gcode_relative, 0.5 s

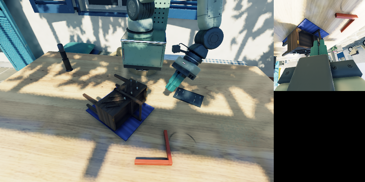R 386 147 159, 36 -48 -80, 86 50 9, 6. Camera 816 61 502, -74 -9 -66, -14 99 1

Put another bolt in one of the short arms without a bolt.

G91 G1 X48.3 Y-98.3 Z14.1 A-18.4 B-7.8 C-20.3 S0.2
